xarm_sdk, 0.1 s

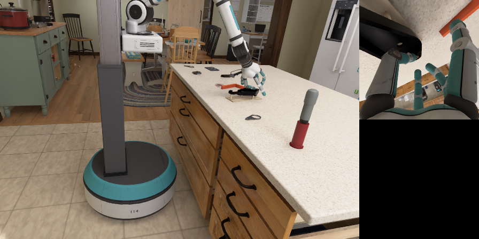R 688 -202 834, 61 13 -78, 77 13 63, 30, tips 0 -24 145, 93 -30 143, 15 17 145, -16 17 145, -93 -30 143. Base. Camera -51 -1357 1184, 23 88 -41, 97 -23 6
arm.set_servo_cartesian([687.9, -201.9, 834.0, 141.2, -1.1, 100.3])
arm.set_gripper_position(164)
arm.move_thumb(0.0, -23.8, 144.6)
arm.move_index(92.6, -30.3, 143.5)
arm.move_middle(15.4, 16.9, 144.6)
arm.move_ring(-15.9, 16.5, 144.5)
arm.move_little(-92.6, -30.3, 143.5)
base.move(0.0, 0.0, 0.0)

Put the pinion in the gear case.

arm.set_servo_cartesian([695.7, -200.6, 839.7, 144.1, -4.3, 101.7])
arm.set_gripper_position(224)
arm.move_thumb(0.0, -29.8, 146.7)
arm.move_index(107.6, -35.3, 133.5)
arm.move_middle(17.4, 23.9, 146.6)
arm.move_ring(-17.9, 23.5, 146.5)
arm.move_little(-107.6, -35.3, 133.5)
